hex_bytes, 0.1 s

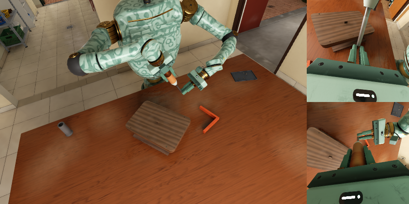R 19 534 621, 39 91 16, 84 -42 34, 34. L 90 675 650, -80 50 -33, -38 -1 93, 9. Base. Camera 840, -9 75 65, 99 11 0

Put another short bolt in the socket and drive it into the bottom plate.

8087F37F78147FB7FDC728007F97B1800800800E99800800800
